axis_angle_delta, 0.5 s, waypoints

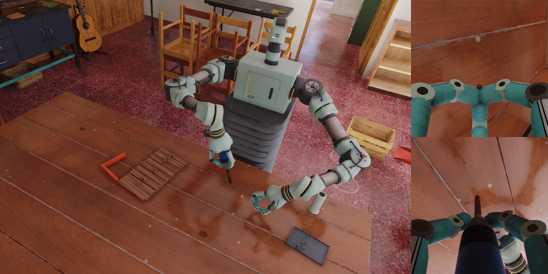R 522 16 212, -9 32 -94, -57 76 31, 21, tips 0 -19 146, 16 8 146, -18 8 146. L 525 168 53, 13 -69 -71, 32 -65 69, 0, tips 0 8 131, 6 -4 131, -7 -4 132. Base. Camera 1289 244 997, -71 -30 -64, -45 89 8

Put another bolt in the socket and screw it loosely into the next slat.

right position: 0.0 0.0 0.1; rotation: -0.06 -0.97 0.23 0.1; gripper: 0.6; thumb: -0.2 2.2 -1.2; index: -2.2 -1.0 -1.4; middle: 2.7 -1.9 -2.1
left position: -0.9 -8.7 0.6; rotation: -0.12 -0.81 -0.57 62.5; gripper: 0.0; thumb: 0.0 -0.2 -0.1; index: -0.2 0.1 -0.2; middle: 0.3 0.2 -0.2
base: 0.0 0.0 0.0
